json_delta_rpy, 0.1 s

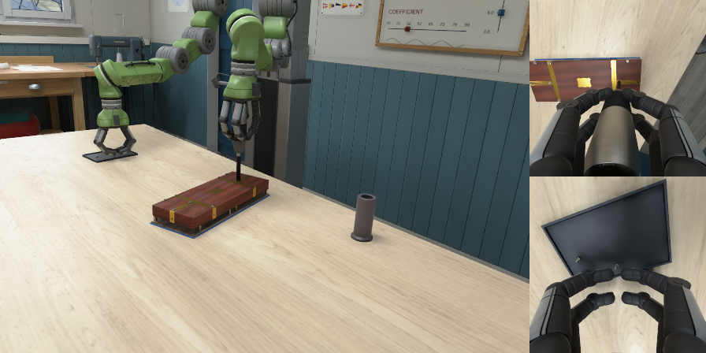R 587 20 17, 0 5 -100, -99 14 1, 8, tips 18 -12 130, 18 12 130, -18 12 130, -18 -12 130. L 456 506 168, 2 -1 -100, -96 -28 -2, 11, tips 19 13 145, 18 -14 145, -18 -12 144, -18 12 144. Base. Camera 1109 1362 423, -62 -72 -32, -76 64 5

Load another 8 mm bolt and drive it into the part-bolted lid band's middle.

{"left": {"grip": 0.00}}
